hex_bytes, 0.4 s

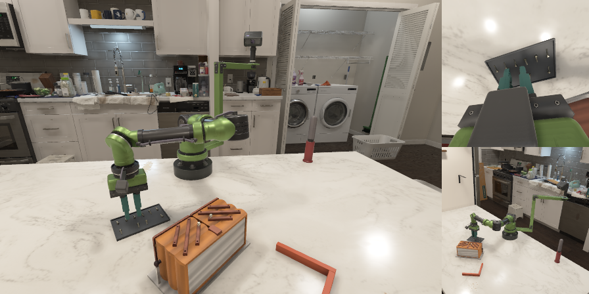R -255 384 524, 1 100 0, 89 0 46, 20. Camera 417, 0 33 94, 100 0 0

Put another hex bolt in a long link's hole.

8077FE8618018157F2C99
